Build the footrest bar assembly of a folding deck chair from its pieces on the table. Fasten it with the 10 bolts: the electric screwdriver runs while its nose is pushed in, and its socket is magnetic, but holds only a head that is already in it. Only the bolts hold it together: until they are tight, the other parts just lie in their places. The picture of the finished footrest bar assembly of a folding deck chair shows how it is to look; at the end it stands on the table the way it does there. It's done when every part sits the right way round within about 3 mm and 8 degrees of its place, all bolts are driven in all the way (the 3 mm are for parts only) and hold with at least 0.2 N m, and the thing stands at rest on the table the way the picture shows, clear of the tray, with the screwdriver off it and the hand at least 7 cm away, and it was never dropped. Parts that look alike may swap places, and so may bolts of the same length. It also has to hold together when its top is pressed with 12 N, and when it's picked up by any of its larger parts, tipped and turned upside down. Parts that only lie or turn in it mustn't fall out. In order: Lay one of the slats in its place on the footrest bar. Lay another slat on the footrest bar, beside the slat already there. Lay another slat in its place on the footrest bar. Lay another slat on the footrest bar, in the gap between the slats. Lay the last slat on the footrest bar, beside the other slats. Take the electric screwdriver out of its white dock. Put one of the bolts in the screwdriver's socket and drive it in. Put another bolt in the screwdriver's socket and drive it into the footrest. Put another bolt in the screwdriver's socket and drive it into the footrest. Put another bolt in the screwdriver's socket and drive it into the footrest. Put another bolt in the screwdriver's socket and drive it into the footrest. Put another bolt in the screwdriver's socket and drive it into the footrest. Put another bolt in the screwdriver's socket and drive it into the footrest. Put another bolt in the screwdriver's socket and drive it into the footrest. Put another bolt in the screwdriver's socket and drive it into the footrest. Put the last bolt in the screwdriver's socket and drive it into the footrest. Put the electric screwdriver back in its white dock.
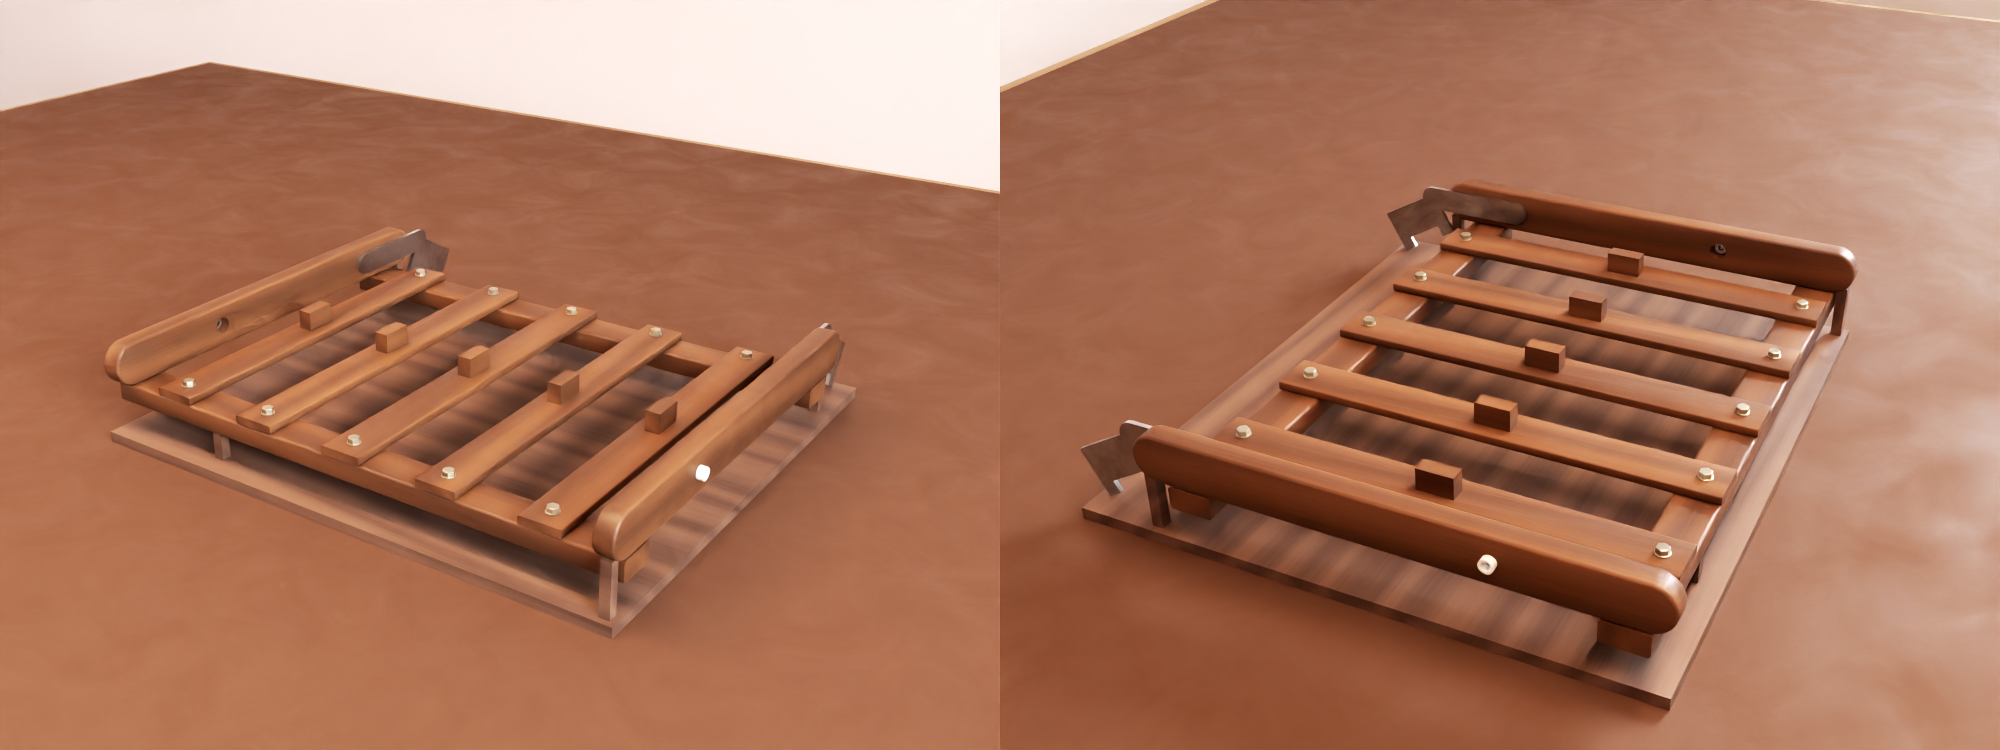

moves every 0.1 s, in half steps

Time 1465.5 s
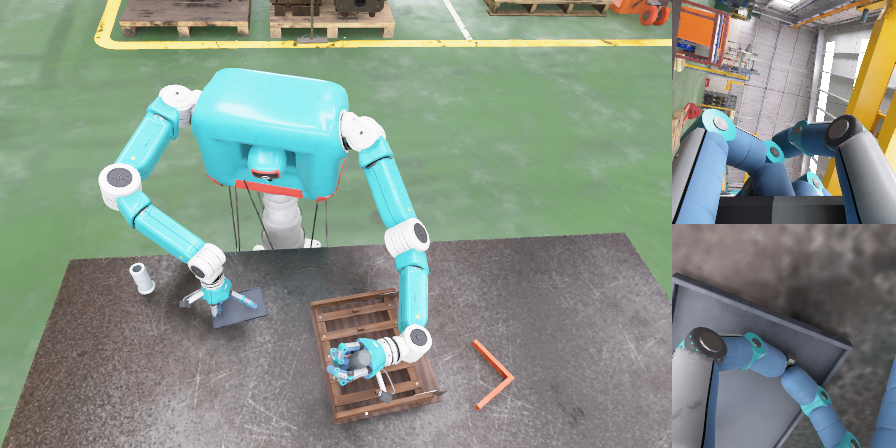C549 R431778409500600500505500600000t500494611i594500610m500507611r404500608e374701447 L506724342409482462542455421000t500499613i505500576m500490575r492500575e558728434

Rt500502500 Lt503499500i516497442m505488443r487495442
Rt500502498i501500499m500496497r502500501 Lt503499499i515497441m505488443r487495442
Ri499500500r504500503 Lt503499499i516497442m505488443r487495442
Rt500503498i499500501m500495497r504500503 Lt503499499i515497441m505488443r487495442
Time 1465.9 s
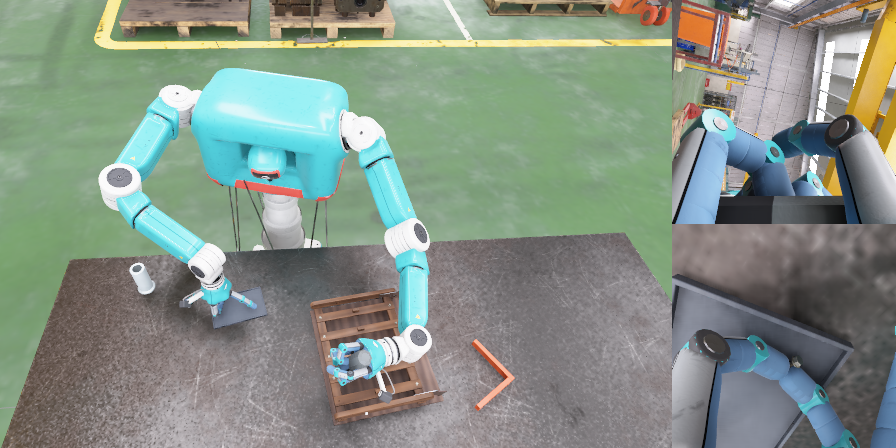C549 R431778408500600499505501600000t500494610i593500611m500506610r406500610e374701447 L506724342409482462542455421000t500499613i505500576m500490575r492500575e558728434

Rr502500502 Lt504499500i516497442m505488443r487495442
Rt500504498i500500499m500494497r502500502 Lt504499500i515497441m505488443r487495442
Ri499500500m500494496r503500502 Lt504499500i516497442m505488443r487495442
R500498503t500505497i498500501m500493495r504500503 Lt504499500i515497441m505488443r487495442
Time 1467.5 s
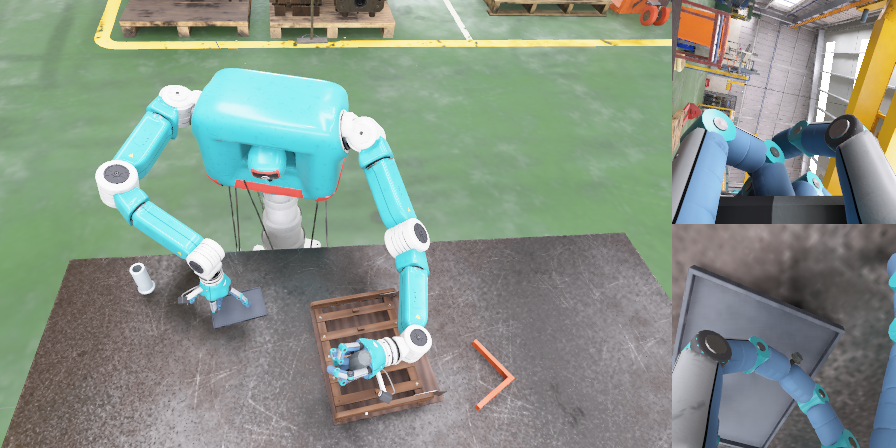C549 R431773408500600500505500600000t500495611i577500621m500506611r423500621e373698447 L506724342409482462542455421000t500499613i505500576m500490575r492500575e558728434

Lt504499500i516497442m505488443r487495442
Lt504499499i515497441m505488443r487495442
Ri499500500 Lt504499499i516497442m505488443r487495442
Lt504499499i515497441m505488443r487495442
Lt504499500i516497442m505488443r487495442
Lt504500500i515497441m505488443r487495442
Lt504500500i516497442m505488443r487495442
Lt504499500i515497441m505488443r487495442
Lt504499500i516497442m505488443r487495442
Rr501500500 Lt504499500i515497441m505488443r487495442
Lt504499499i516497442m505488443r487495442
Lt504499499i515497441m505488443r487495442
Lt504499499i516497442m505488443r487495442
Lt504500500i515497441m505488443r487495442
Lt504500500i516497442m505488443r487495442
Lt504500500i515497441m505488443r487495442
Lt504499500i516497442m505488443r487495442
Lt504499500i515497441m505488443r487495442
Lt504499499i516497442m505488443r487495442
Rt500509492 Lt504499499i515497441m505488443r487495442
Lt504499499i516497442m505488443r487495442
Rm500484485 Lt504499500i515497441m505488443r487495442
Lt504499500i516497442m505488443r487495442
Lt504499500i515497441m505488443r487495442
Lt504499500i516497442m505488443r487495442
Lt504500499i515497441m505488443r487495442
Lt504500499i516497442m505488443r487495442
Lt504500499i515497441m505488443r487495442
Lt504499500i516497442m505488443r487495442
Lt504499500i515497441m505488443r487495442
Lt504499500i516497442m505488443r487495442
Lt504499499i515497441m505488443r487495442
Lt504499499i516497442m505488443r487495442
Lt504499499i515497441m505488443r487495442
Lt504499500i516497442m505488443r487495442
Lt504499500i515497441m505488443r487495442
Lt504499500i516497442m505488443r487495442
Lt504499499i515497441m505488443r487495442
Lt504499499i516497442m505488443r487495442
Lt504499499i515497441m505488443r487495442
Lt504499500i516497442m505488443r487495442
Lt504499500i515497441m505488443r487495442
Lt504499500i516497442m505488443r487495442
Lt504499500i515497441m505488443r487495442
Lt504500500i516497442m505488443r487495442
Lt504500500i515497441m505488443r487495442
Lt504500499i516497442m505488443r487495442
Lt504499499i515497441m505488443r487495442
Lt504499499i516497442m505488443r487495442
Lt504499500i515497441m505488443r487495442
Lt504499500i516497442m505488443r487495442
Lt504499500i515497441m505488443r487495442
Lt504499499i516497442m505488443r487495442
Lt504499499i515497441m505488443r487495442
Lt504499499i516497442m505488443r487495442
Lt504499500i515497441m505488443r487495442
Lt504500500i516497442m505488443r487495442
Rt500509493 Lt504500500i515497441m505488443r487495442
Lt504499500i516497442m505488443r487495442
Lt504499500i515497441m505488443r487495442
Lt504499500i516497442m505488443r487495442
Lt504499499i515497441m505488443r487495442
Lt504499499i516497442m505488443r487495442
Lt504499499i515497441m505488443r487495442
Lt504500500i516497442m505488443r487495442
Rm500483484 Lt504500500i515497441m505488443r487495442
Lt504500500i516497442m505488443r487495442
Lt504499500i515497441m505488443r487495442
Lt504499500i516497442m505488443r487495442
Lt504499499i515497441m505488443r487495442
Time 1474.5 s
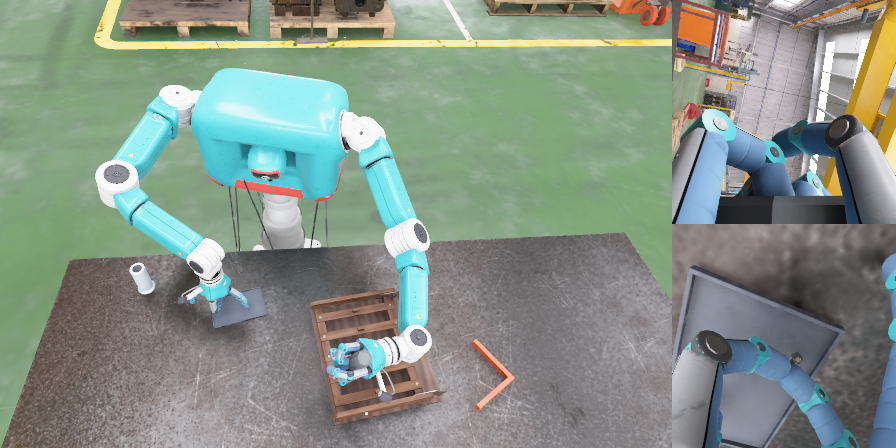C549 R431773408500600500505500600000t500495611i575500621m500506611r425500622e373698447 L506724342409482462542455421000t500500613i505500576m500490575r492500575e558728434

Lt504499499i516497442m505488443r487495442
L500494503t504499499i515497441m505488443r487495442
L497490502t504499500i516497442m505488443r487495442
L492488506503502498500t504499500i515497441m505488443r487495442
R500496503499508498500 L476482512508504497500t504499500i516497442m505488443r487495442
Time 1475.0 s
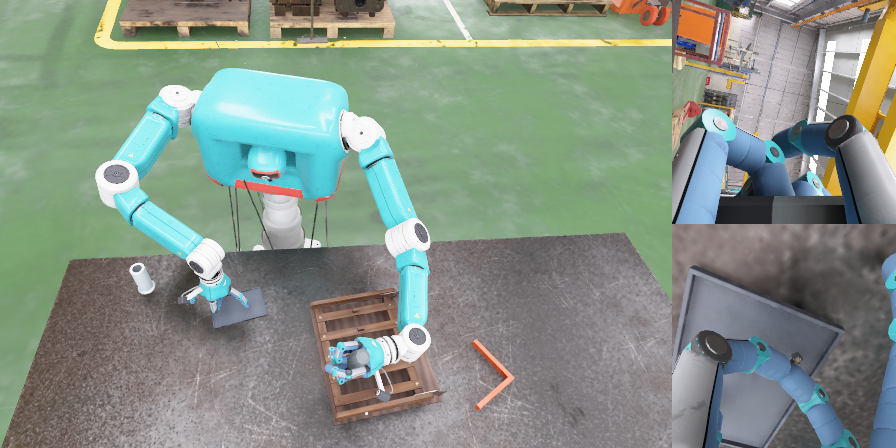C549 R431773408500600500506500600000t500495611i575500621m500506611r425500622e373698447 L505723342409483463541456420000t500499613i505500576m500490575r492500575e558728434

R501494504497518500500 L459476519510506498500t504499499i515497441m505488443r487495442
R503492508494534499500 L441470531513510498500t504499499i516497442m505488443r487495442
R506490508492548499500 L429470538518512497500t504499499i515497441m505488443r487495442
R507488510489560498500e494486502 L422474538520512498500t504500500i516497442m505488443r487495442
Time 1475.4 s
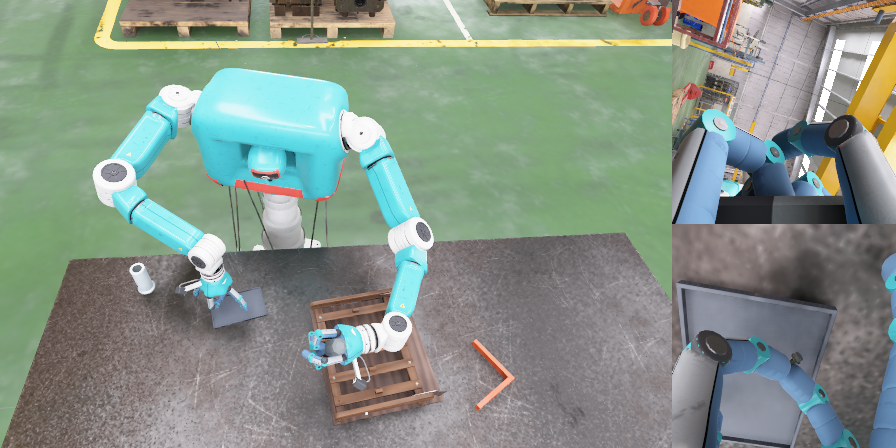C549 R432772409501600494535505594000t500495611i575500621m500506611r425500622e372698448 L491718348406487468534466413000t500499613i505500576m500490575r492500575e561728435

R507488510488568496500 L419476537520514498500t504500500i515497441m505488443r487495442
R505488511488574494500 L415482540521514495500t504500500i516497442m505488443r487495442
R506488513488574494500 L414490541521514495500t504499500i515497441m505488443r487495442
R508486511489572491500 L414492541520514498500t504499500i516497442m505488443r487495442
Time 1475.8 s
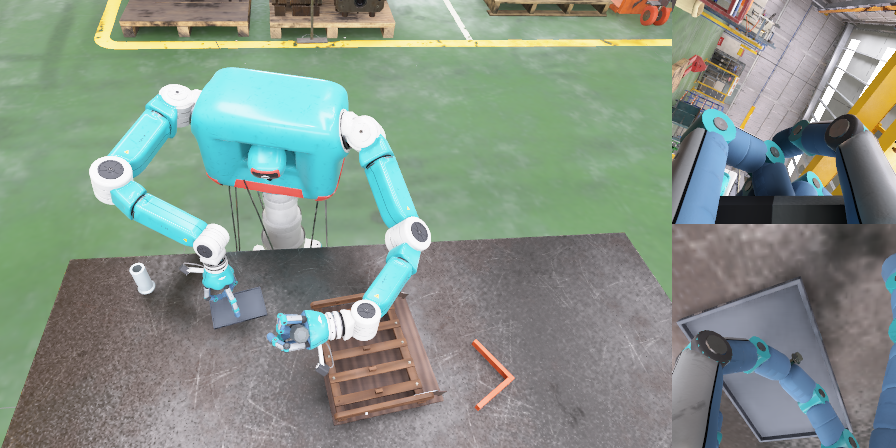C549 R433770411500599485579510561000t500495611i575500621m500506611r425500622e370696448 L472716356403493477524480405000t500500613i505500576m500490575r492500575e558726433

R510486510488572489500e496494501 L414496541522514497500t504499500i515497441m505488443r487495442
R506486513488574489500 L411502540522514497500t504499499i516497442m505488443r487495442
R506486513488574486500 L408508540522514497500t504499499i515497441m505488443r487495442
R508486511487572485500 L408512540522514497500t504499499i516497442m505488443r487495442
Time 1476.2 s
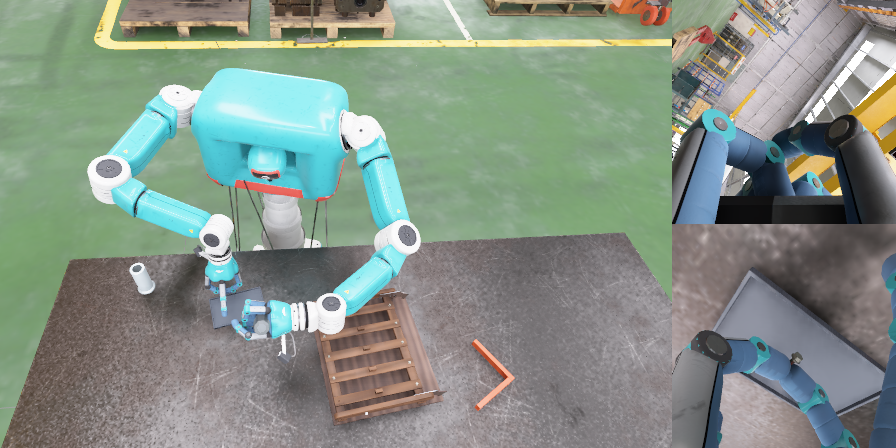C549 R435767413499597476599504510000t500495611i576500621m500506611r425500622e369695448 L452718365401497486514496401000t500499613i505500576m500490575r492500575e550725430

R507488510487572482500 L409514541519512496500t504499500i515497441m505488443r487495442
R509488509486572480500 L415520542519512496500t504500500i516497442m505488443r487495442
R508488511486570480500 L419522542522512497500t504500500i515497441m505488443r487495442
R506488513488570479500e498514501 L429522538519512496500t504499500i516497442m505488443r487495442
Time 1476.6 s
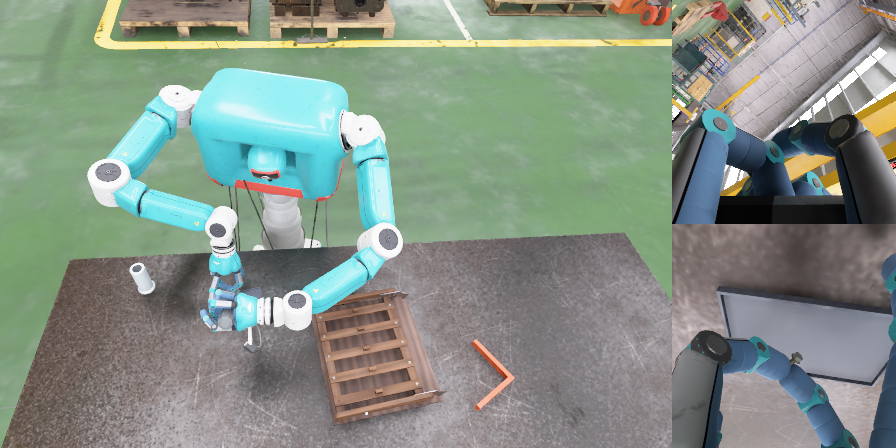C549 R436765415498595467590488458000t500495611i576500621m500506611r425500622e369699449 L433724373400499495504512401000t500500613i505500576m500490575r492500575e539725427

R508490511487570478500 L441518531515510497500t504499499i515497441m505488443r487495442
R507490510486568476500 L459512521510506498500t504499499i516497442m505488443r487495442
R507490510486568473500 L475504513t504499499i515497441m505488443r487495442
R507488510487568470500 L490500507t504499500i516497442m505488443r487495442
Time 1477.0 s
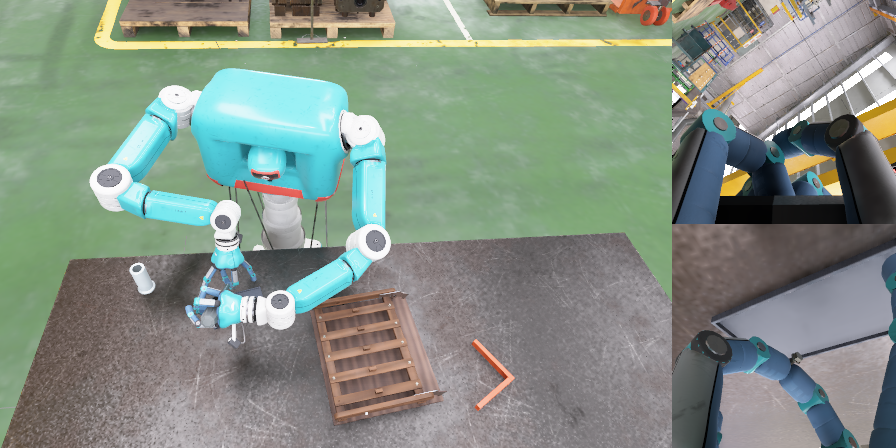C549 R438764416497591459553467422000t500495611i576500621m500506611r425500622e368703449 L425727377400500499501518402000t500499613i505500576m500490575r492500575e531726427

R508488511485566469500 L498498504500502497500t504499500i515497441m505488443r487495442
R505488511485566469500e502530506 Lt504499500i516497442m505488443r487495442
R505488511485566469500 Lt504499499i515497441m505488443r487495442
R505488511486566466500 Lt504499499i516497442m505488443r487495442
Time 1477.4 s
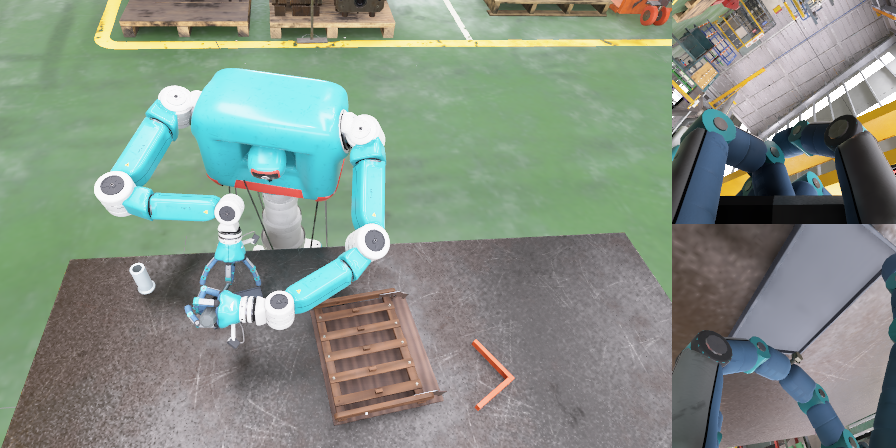C549 R439761418496587451500451413000t500495611i576500621m500506611r425500622e369710451 L425727377400500500500518402000t500499613i505500576m500490575r492500575e531726427

R507490510485564464500 Lt504499499i515497441m505488443r487495442
R507488510484562463500 Lt504500500i516497442m505488443r487495442
R507486510485562461500e508540511 Lt504500500i515497441m505488443r487495442
R507486510485560461500 Lt504500500i516497442m505488443r487495442
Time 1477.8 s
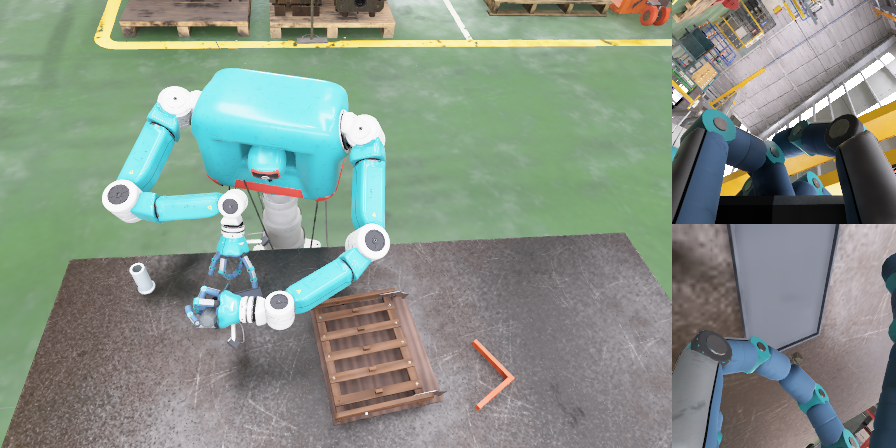C549 R440759420496583444447451431000t500495611i576500621m500506611r425500622e370720453 L425727377400500500500518402000t500500613i505500576m500490575r492500575e531726427

R506488508484560460500 Lt504499500i515497441m505488443r487495442
R507488510485560457500 Lt504499500i516497442m505488443r487495442
R507488510485556457500e514546520 Lt504499500i515497441m505488443r487495442
R506488505485550461500 Lt504499499i516497442m505488443r487495442
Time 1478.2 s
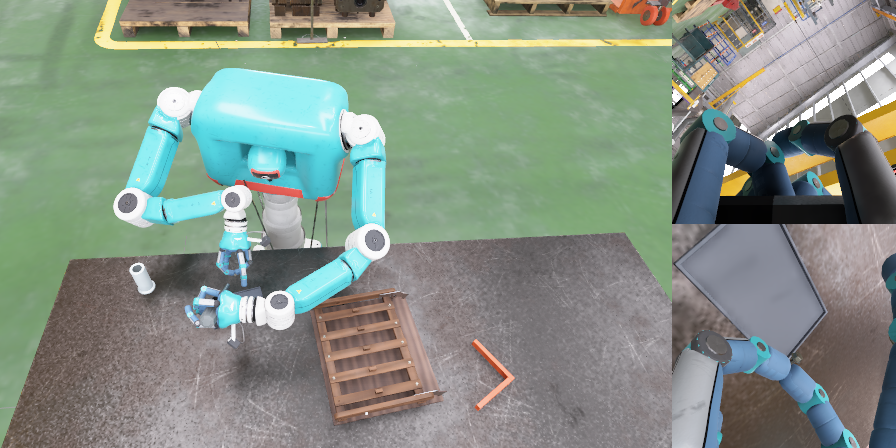C549 R441757421496577437411468467000t500495611i576500621m500506611r425500622e373730457 L425727377400500500500518402000t500500614i505500576m500490575r492500575e531726427

R504490499487544468500 Lt504499499i515497441m505488443r487495442
R503492490490532475500 Lt504499499i516497442m505488443r487495442
R501492484494518485500 Lt504499500i515497441m505488443r487495442
R502494486497508492500 Lt504500500i516497442m505488443r487495442
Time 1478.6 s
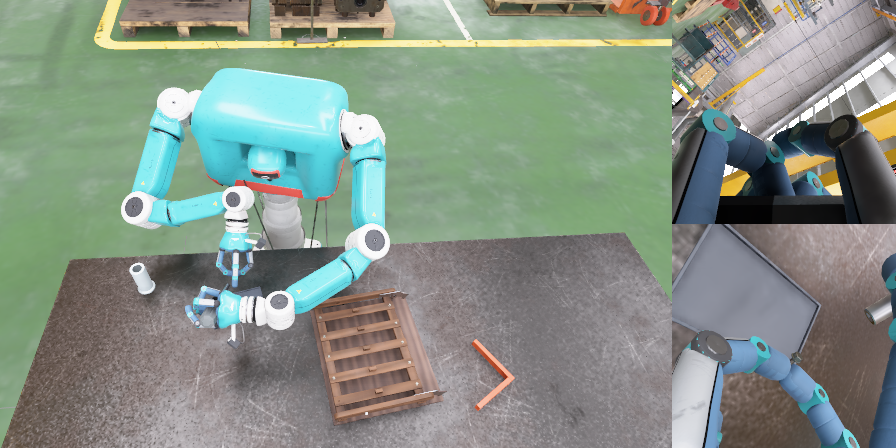C549 R442756418495574433402483488000t500495611i576500621m500506611r425500622e375736460 L425727377400500500500518402000t500499613i505500576m500490575r492500575e531726427

R502496489m500483483 Lt504500500i515497441m505488443r487495442
Lt504499500i516497442m505488443r487495442
Lt504499500i515497441m505488443r487495442
Lt504499499i516497442m505488443r487495442
Lt504499499i515497441m505488443r487495442
Lt504499499i516497442m505488443r487495442
Lt504499500i515497441m505488443r487495442
Lt504500500i516497442m505488443r487495442
Lt504500500i515497441m505488443r487495442
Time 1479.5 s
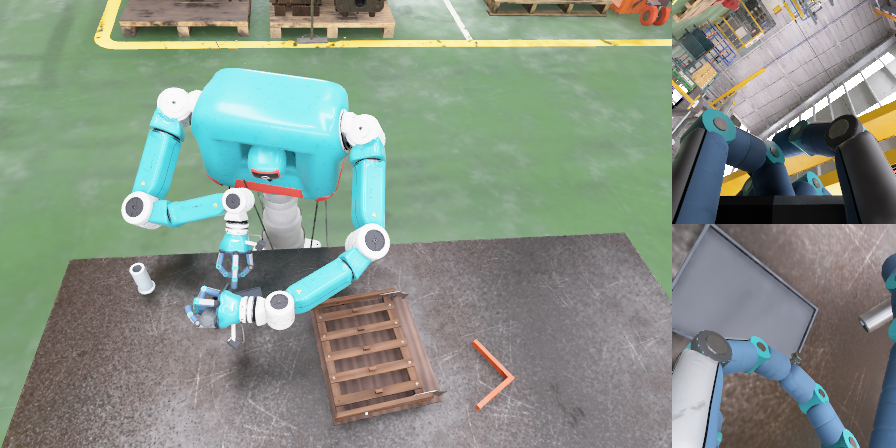C549 R442756417495574433402483488000t500495611i576500621m500506611r425500622e376736460 L425727377400500500500518402000t500500613i505500576m500490575r492500575e531726427

Lt504499500i516497442m505488443r487495442
Lt504499499i515497441m505488443r487495442
Lt504499499i516497442m505488443r487495442
Lt504499499i515497441m505488443r487495442
Lt504499500i516497442m505488443r487495442
Lt504499500i515497441m505488443r487495442
Lt504499500i516497442m505488443r487495442
Lt504499499i515497441m505488443r487495442
Lt504499499i516497442m505488443r487495442
Lt504499499i515497441m505488443r487495442
Lt504500500i516497442m505488443r487495442
Rt500508494 Lt504500500i515497441m505488443r487495442
Lt504500500i516497442m505488443r487495442
Lt504499500i515497441m505488443r487495442
Lt504499500i516497442m505488443r487495442
Lt504499500i515497441m505488443r487495442
Lt504499499i516497442m505488443r487495442
Lt504499499i515497441m505488443r487495442
Lt504499499i516497442m505488443r487495442
Lt504499500i515497441m505488443r487495442
Lt504500500i516497442m505488443r487495442
Lt504500500i515497441m505488443r487495442
Lt504499500i516497442m505488443r487495442
Lt504499499i515497441m505488443r487495442
Lt504499499i516497442m505488443r487495442
Lt504499499i515497441m505488443r487495442
Lt504499500i516497442m505488443r487495442
Lt504499500i515497441m505488443r487495442
Lt504499500i516497442m505488443r487495442
Lt504499499i515497441m505488443r487495442
Lt504499499i516497442m505488443r487495442
Lt504499499i515497441m505488443r487495442
Lt504500500i516497442m505488443r487495442
Lt504500500i515497441m505488443r487495442
Lt504500500i516497442m505488443r487495442
Lt504499500i515497441m505488443r487495442
Lt504499500i516497442m505488443r487495442
Lt504499500i515497441m505488443r487495442
Lt504499499i516497442m505488443r487495442
Lt504499499i515497441m505488443r487495442
Lt504499499i516497442m505488443r487495442
Lt504499500i515497441m505488443r487495442
Lt504499500i516497442m505488443r487495442
Lt504499500i515497441m505488443r487495442
Lt504499499i516497442m505488443r487495442
Lt504500499i515497441m505488443r487495442
Lt504500500i516497442m505488443r487495442
Lt504500500i515497441m505488443r487495442
Lt504499500i516497442m505488443r487495442
Lt504499499i515497441m505488443r487495442
Lt504499499i516497442m505488443r487495442
Rm500483482 Lt504499499i515497441m505488443r487495442
Lt504499500i516497442m505488443r487495442
Lt504499500i515497441m505488443r487495442
Lt504499500i516497442m505488443r487495442
Lt504499499i515497441m505488443r487495442
Lt504499499i516497442m505488443r487495442
Lt504499499i515497441m505488443r487495442
Lt504499500i516497442m505488443r487495442
Lt504499500i515497441m505488443r487495442
Lt504499500i516497442m505488443r487495442
Lt504499500i515497441m505488443r487495442
Lt504499500i516497442m505488443r487495442
R498492494e495492496 Lt504499499i515497441m505488443r487495442
R495488486500498497500 Lt504500499i516497442m505488443r487495442
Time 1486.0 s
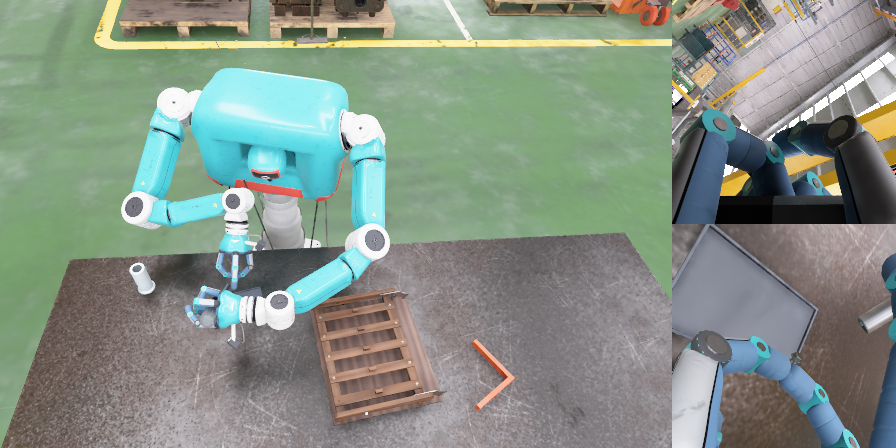C549 R442755417495574433402483488000t500495611i576500621m500506611r425500622e375735459 L425727377400500500500518402000t500499613i505500576m500490575r492500575e531726427

R493484483499498496500 Lt504500499i515497441m505488443r487495442
R493484483 Lt504500500i516497442m505488443r487495442
R495484482499498498500 Lt504499500i515497441m505488443r487495442
R496484481 Lt504499500i516497442m505488443r487495442
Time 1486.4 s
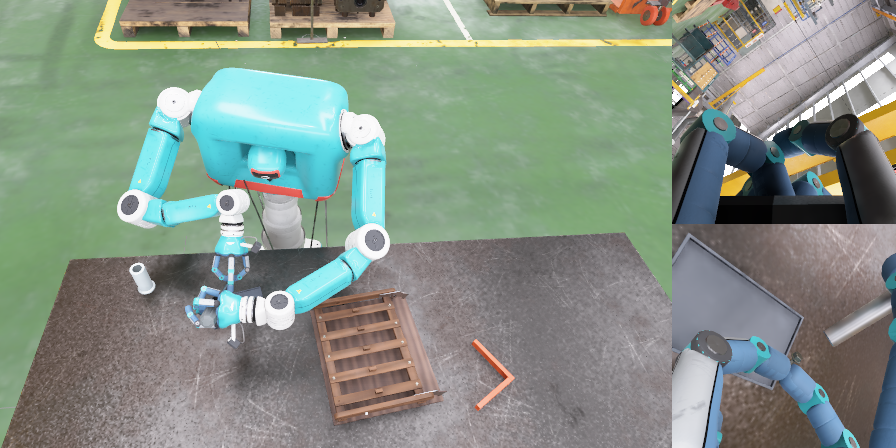C549 R441753412498574433402485487000t500495611i576500621m500506611r425500622e374733459 L425727377400500500500518402000t500500613i505500576m500490575r492500575e531726427

R499486484500500500500 Lt504499500i515497441m505488443r487495442
R500488490 Lt504499499i516497442m505488443r487495442
R501488494 Lt504499499i515497441m505488443r487495442
Lt504499499i516497442m505488443r487495442
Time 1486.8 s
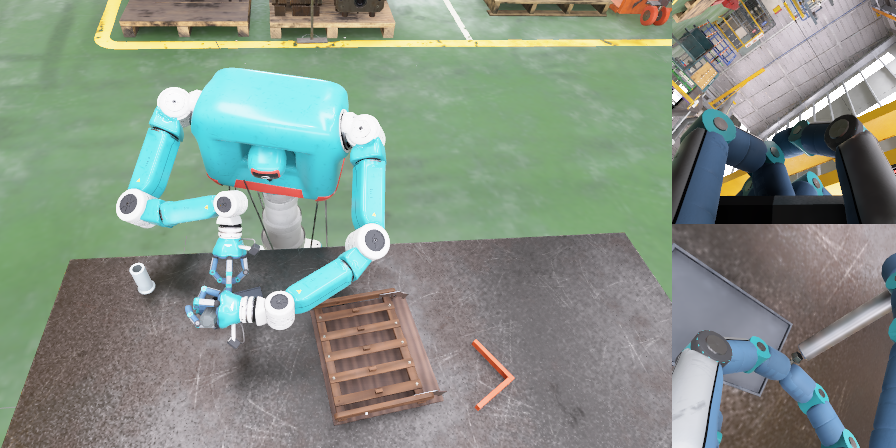C549 R440750409498574433402485487000t500495611i576500621m500506611r425500622e374732458 L425727377400500500500518402000t500499613i505500576m500490575r492500575e531726427

R500496500 Lt504499500i515497441m505488443r487495442
R499498498 Lt504499500i516497442m505488443r487495442
R496498498 Lt504499500i515497441m505488443r487495442
Lt504499499i516497442m505488443r487495442
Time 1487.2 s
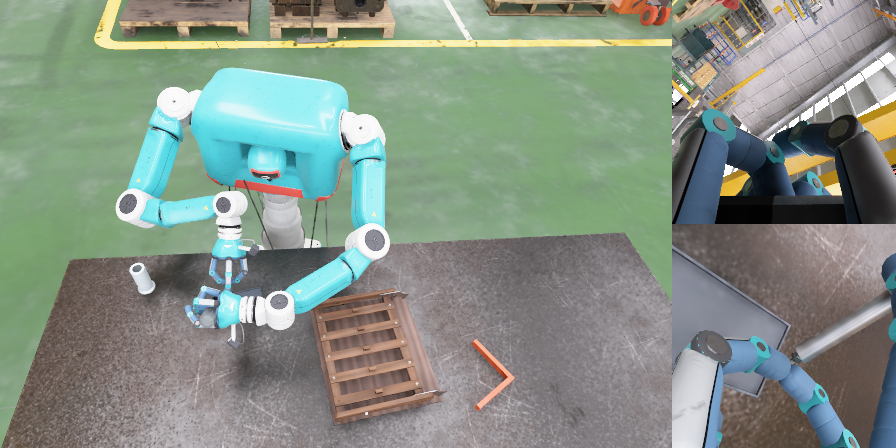C549 R440750409498574433402485487000t500495611i576500621m500506611r425500622e374732458 L425727377400500500500518402000t500499613i505500576m500490575r492500575e531726427

R498496501503502498500 Lt504499499i515497441m505488443r487495442
R501496502508504497500e502496496 Lt504499499i516497442m505488443r487495442
R501496502509504499500 Lt504500500i515497441m505488443r487495442
R504494502508504497500 Lt504500500i516497442m505488443r487495442
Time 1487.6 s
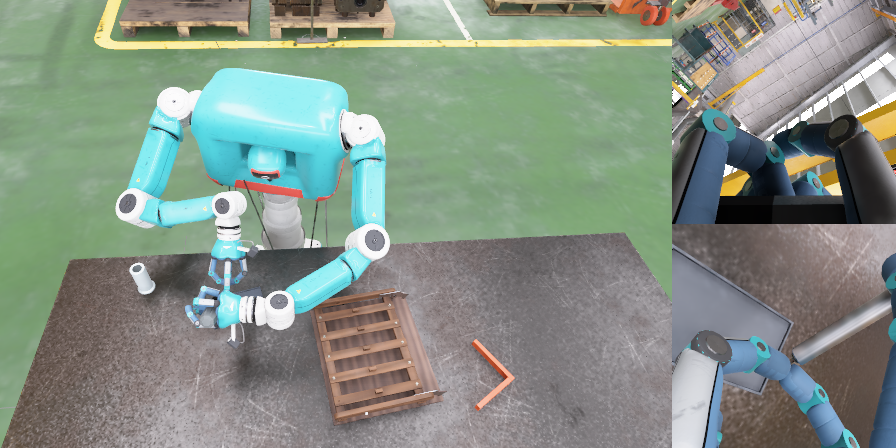C549 R440750408497577437402487488000t500495611i576500621m500506611r425500622e374731457 L425727377400500500500518402000t500499613i505500576m500490575r492500575e531726427

R502494503506502498500 Lt504500500i515497441m505488443r487495442
Lt504499500i516497442m505488443r487495442
Lt504499500i515497441m505488443r487495442
R501498502 Lt504499500i516497442m505488443r487495442
Lt504499499i515497441m505488443r487495442
Lt504499499i516497442m505488443r487495442
Lt504499499i515497441m505488443r487495442
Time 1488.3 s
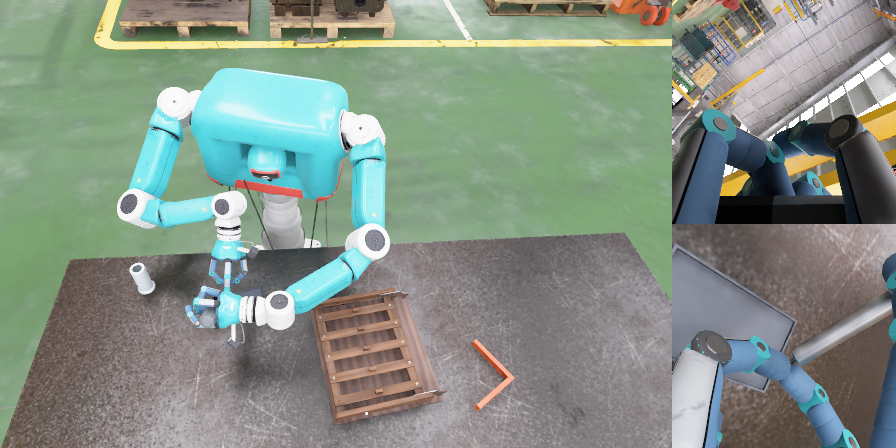C549 R440750409497579439401488489000t500495611i576500621m500506611r425500622e375731457 L425727377400500500500518402000t500499613i505500576m500490575r492500575e531726427

Lt504499500i516497442m505488443r487495442
Lt504499500i515497441m505488443r487495442
Lt504499500i516497442m505488443r487495442
Lt504499499i515497441m505488443r487495442
Lt504499499i516497442m505488443r487495442
Lt504499499i515497441m505488443r487495442
Lt504499500i516497442m505488443r487495442
Lt504500500i515497441m505488443r487495442
Lt504500500i516497442m505488443r487495442
Lt504499500i515497441m505488443r487495442
Lt504499499i516497442m505488443r487495442
Lt504499499i515497441m505488443r487495442
Lt504499499i516497442m505488443r487495442
Lt504499500i515497441m505488443r487495442
Lt504499500i516497442m505488443r487495442
Lt504499500i515497441m505488443r487495442
Rt500508495 Lt504499499i516497442m505488443r487495442
Lt504499499i515497441m505488443r487495442
Lt504499499i516497442m505488443r487495442
Rm500482481 Lt504500500i515497441m505488443r487495442
Lt504500500i516497442m505488443r487495442
Lt504500500i515497441m505488443r487495442
Lt504499500i516497442m505488443r487495442
Lt504499500i515497441m505488443r487495442
Lt504499499i516497442m505488443r487495442
Lt504499499i515497441m505488443r487495442
Lt504499499i516497442m505488443r487495442
Lt504499500i515497441m505488443r487495442
Lt504499500i516497442m505488443r487495442
Lt504499500i515497441m505488443r487495442
Lt504499499i516497442m505488443r487495442
Lt504499499i515497441m505488443r487495442
Lt504499499i516497442m505488443r487495442
Lt504499500i515497441m505488443r487495442
Lt504499500i516497442m505488443r487495442
Lt504499500i515497441m505488443r487495442
Lt504499500i516497442m505488443r487495442
Lt504499499i515497441m505488443r487495442
Lt504499499i516497442m505488443r487495442
Lt504500499i515497441m505488443r487495442
Lt504500500i516497442m505488443r487495442
Lt504500500i515497441m505488443r487495442
Lt504499500i516497442m505488443r487495442
Lt504499500i515497441m505488443r487495442
Lt504499500i516497442m505488443r487495442
Lt504499499i515497441m505488443r487495442
Lt504499499i516497442m505488443r487495442
Lt504499499i515497441m505488443r487495442
Lt504499500i516497442m505488443r487495442
Lt504499500i515497441m505488443r487495442
Lt504499500i516497442m505488443r487495442
Lt504499499i515497441m505488443r487495442
Lt504499499i516497442m505488443r487495442
Lt504499499i515497441m505488443r487495442
Lt504499500i516497442m505488443r487495442
Lt504500500i515497441m505488443r487495442
Rt500507495 Lt504500500i516497442m505488443r487495442
Lt504499500i515497441m505488443r487495442
Lt504499499i516497442m505488443r487495442
Lt504499499i515497441m505488443r487495442
Lt504499499i516497442m505488443r487495442
Lt504499500i515497441m505488443r487495442
Lt504499500i516497442m505488443r487495442
Lt504499500i515497441m505488443r487495442
Lt504499499i516497442m505488443r487495442
Lt504499499i515497441m505488443r487495442
Lt504499499i516497442m505488443r487495442
Lt504499500i515497441m505488443r487495442
Lt504500500i516497442m505488443r487495442
Lt504500500i515497441m505488443r487495442
Lt504499500i516497442m505488443r487495442
Lt504499500i515497441m505488443r487495442
Lt504499499i516497442m505488443r487495442
Lt504499499i515497441m505488443r487495442
Lt504499499i516497442m505488443r487495442
Lt504499500i515497441m505488443r487495442
Lt504499500i516497442m505488443r487495442
Lt504499500i515497441m505488443r487495442
Lt504499499i516497442m505488443r487495442
Lt504499499i515497441m505488443r487495442
Lt504499499i516497442m505488443r487495442
Lt504500500i515497441m505488443r487495442
Lt504500500i516497442m505488443r487495442
Lt504500500i515497441m505488443r487495442
Lt504499500i516497442m505488443r487495442
Lt504499500i515497441m505488443r487495442
Lt504499499i516497442m505488443r487495442
Lt504499499i515497441m505488443r487495442
Lt504499499i516497442m505488443r487495442
Lt504499500i515497441m505488443r487495442
Lt504499500i516497442m505488443r487495442
Lt504499500i515497441m505488443r487495442
Lt504499499i516497442m505488443r487495442
Lt504499499i515497441m505488443r487495442
Lt504499499i516497442m505488443r487495442
Lt504499500i515497441m505488443r487495442
Lt504499500i516497442m505488443r487495442
Lt504499500i515497441m505488443r487495442
Lt504499499i516497442m505488443r487495442
Lt504499499i515497441m505488443r487495442
Lt504500500i516497442m505488443r487495442
Lt504500500i515497441m505488443r487495442
Lt504500500i516497442m505488443r487495442
Lt504499500i515497441m505488443r487495442
Lt504499499i516497442m505488443r487495442
Lt504499499i515497441m505488443r487495442
Rm500482480 Lt504499499i516497442m505488443r487495442
Lt504499500i515497441m505488443r487495442
Lt504499500i516497442m505488443r487495442
Lt504499500i515497441m505488443r487495442
Lt504499499i516497442m505488443r487495442
Lt504499499i515497441m505488443r487495442
R501498502t500506496m500484484 Lt504499499i516497442m505488443r487495442
Rt500503499m500492494 Lt504499500i515497441m505488443r487495442
Rt500499500m500501500 Lt504499500i516497442m505488443r487495442
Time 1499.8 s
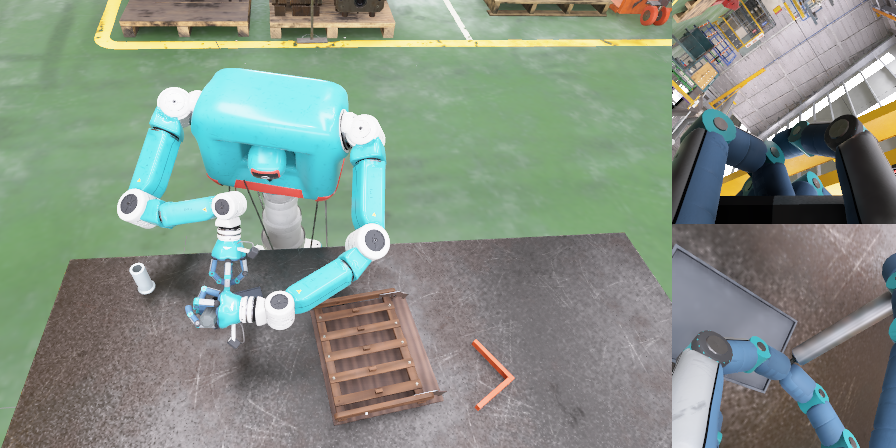C549 R440750408497579439401488489000t500495611i576500621m500506611r425500622e375731457 L425727377400500500500518402000t500499613i505500576m500490575r492500575e531726427

Rt500498500m500502500 Lt504499500i515497441m505488443r487495442
Rt500496500m500504500 Lt504499499i516497442m505488443r487495442
Lt504499499i515497441m505488443r487495442
Rt500497500i503500499m500502500r497500499 Lt504500500i516497442m505488443r487495442
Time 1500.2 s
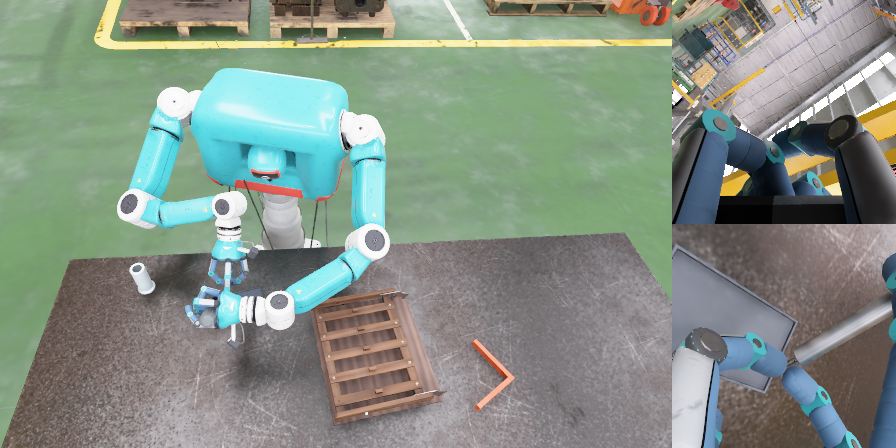C549 R440750408497579439401488489003t500492611i576500621m500509611r425500622e375731457 L425727377400500500500518402000t500499613i505500576m500490575r492500575e531726427

Ri509500495r491500495 Lt504500500i515497441m505488443r487495442
Ri514500492r488500494 Lt504500500i516497442m505488443r487495442
R499496506i514500492r486500492 L502492499t504499500i515497441m505488443r487495442
R499496513i511500492r490500494 L503488493t504499500i516497442m505488443r487495442
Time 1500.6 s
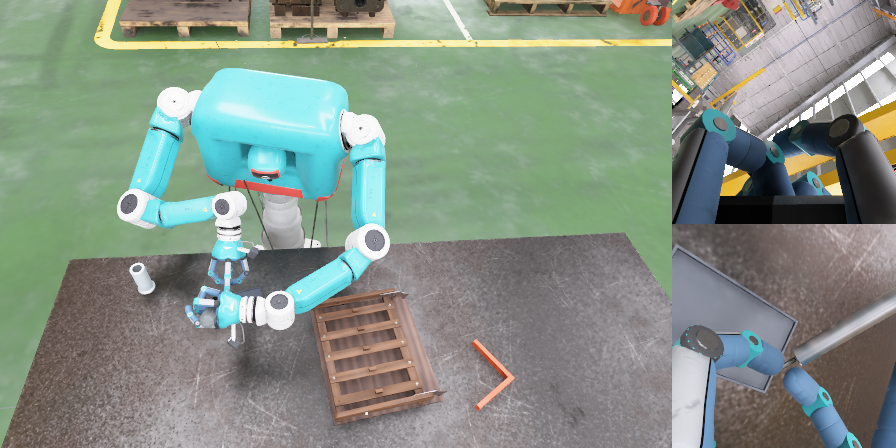C549 R440750409497579439401488489006t500490611i588500615m500509611r414500616e375731457 L425727377400500500500518402000t500500613i505500576m500490575r492500575e531726427

R500492522499500498500i507500494r491500493 L510482483496498498500t504499499i515497441m505488443r487495442
R503488525496500498500i505500496r494500495 L519476475493494497500t504499499i516497442m505488443r487495442
R506480515490496497500r495500496 L536470468488490494500t504499499i515497441m505488443r487495442
R508468501485492493500 L550464463484488491500t504499500i516497442m505488443r487495442
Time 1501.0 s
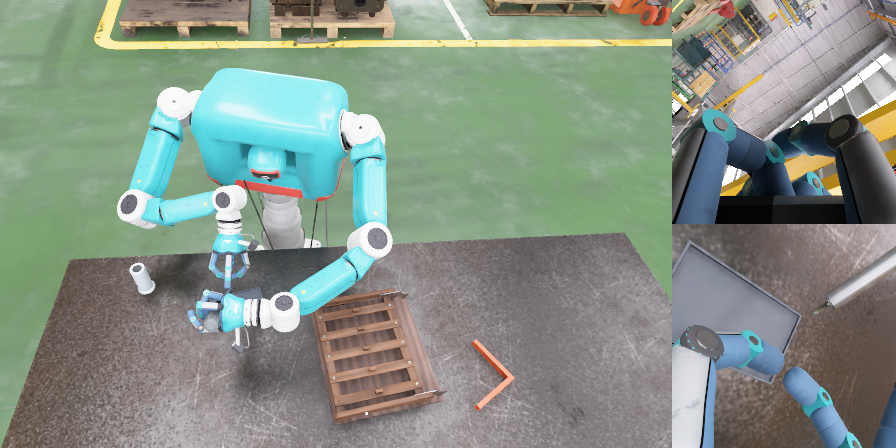C549 R441748412500577436401489488006t500490611i596500609m500509611r405500610e374732458 L429723371400502496504513401000t500499613i505500576m500490575r492500575e533722426

R514452478476488490500e482484495 L563466458478484489500t504499500i515497441m505488443r487495442
R518436456468484486500 L572474457472482488500t504499500i516497442m505488443r487495442
R518426449464482486500 L581476455470480489500t504499499i515497441m505488443r487495442
R512420448460482489500e473476497 L584478456470480489500t504499499i516497442m505488443r487495442
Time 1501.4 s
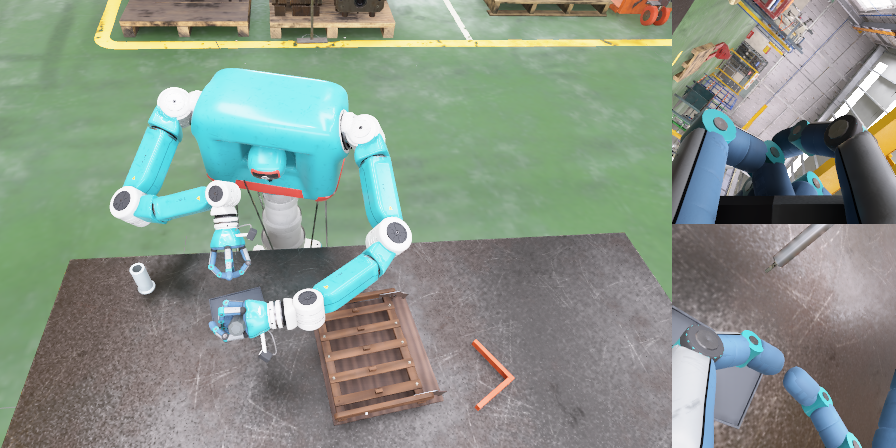C549 R444735404514561422402495479006t500490611i596500609m500509611r404500608e371728457 L445718361402507481518493402000t500499613i505500576m500490575r492500575e545718425

R508414453457480491500 L585482458472480488500t504499499i515497441m505488443r487495442
R505410458457480494500 L585488458472480488500t504500500i516497442m505488443r487495442
R503408466456480497500e471474501 L585492458470480489500t504500500i515497441m505488443r487495442
R503406473456480499500 L581496458470480489500t504500500i516497442m505488443r487495442
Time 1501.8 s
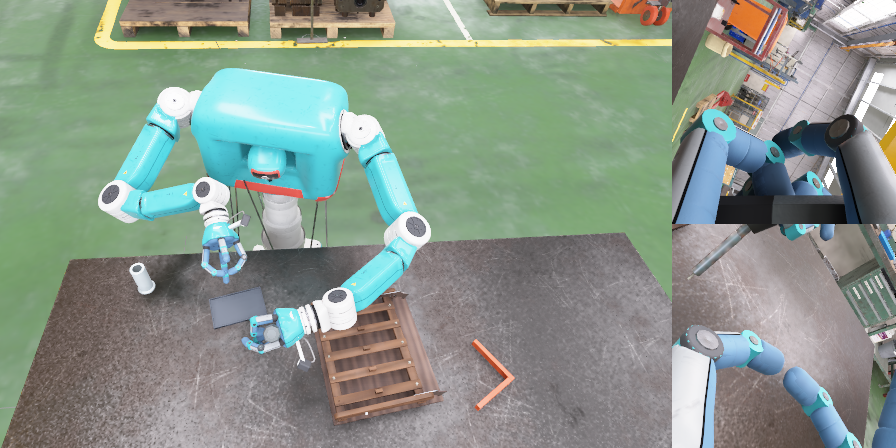C549 R446716394529532410406491466006t500490611i596500609m500509611r404500609e364723456 L464716351407509465531470410000t500500613i505500576m500490575r492500575e556716428

R502404479452480502500 L580500461470480489500t504499500i515497441m505488443r487495442
R502402482449480504500e473476504 L582506464470480489500t504499500i516497442m505488443r487495442
R503404490448480510500 L586510462473480490500t504499499i515497441m505488443r487495442
R507406500448480512500 L586512459473480490500t504499499i516497442m505488443r487495442
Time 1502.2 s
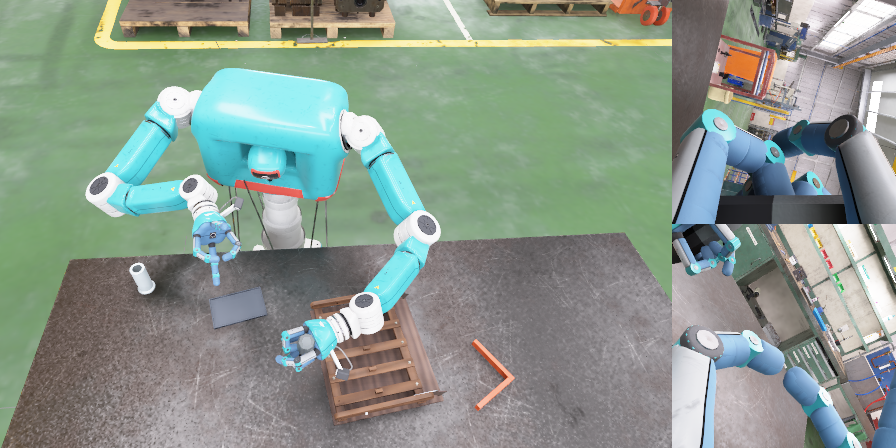C549 R447694390543500410413473459006t500490611i596500609m500509611r404500609e359717457 L483718342414507449540448424000t500500613i505500576m500490575r492500575e563719432

R507404510444480515500e479480505 L580516461471480491500t504499499i515497441m505488443r487495442
R507404517441480517500 L574520463474480491500t504499500i516497442m505488443r487495442
R507412527442480521500 L559524469480484492500t504499500i515497441m505488443r487495442
R504424537440480525500 L541526479484490494500t504499500i516497442m505488443r487495442
